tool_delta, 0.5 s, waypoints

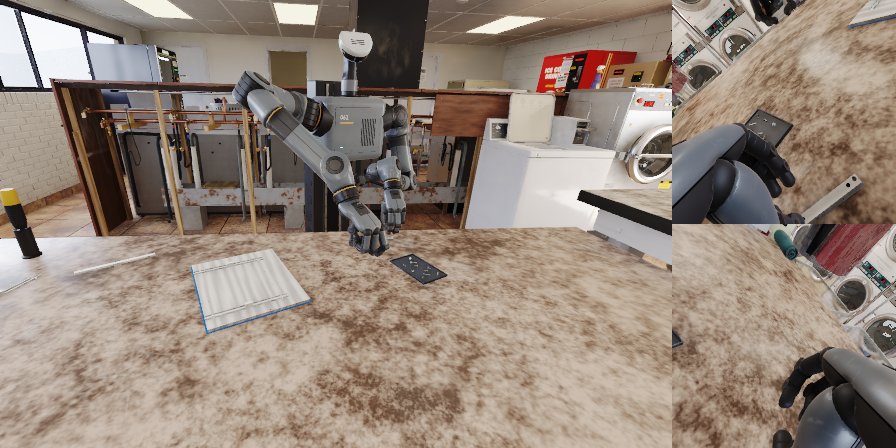R 81 361 682, -3 100 0, 68 2 -73, 10, tips 17 28 108, 26 65 109, 6 44 75, -13 41 67. L 201 431 1014, 0 100 0, -15 0 99, 26, tips 17 -26 123, 25 -68 125, 6 -68 124, -13 -40 66. Base. Camera 1245, 1 38 92, 100 -2 0

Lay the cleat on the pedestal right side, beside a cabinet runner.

R500500500500500500501t500500500i499500500m500500499r500500500 L497503540500500499499t500500500i500500500r500500500 B500500500
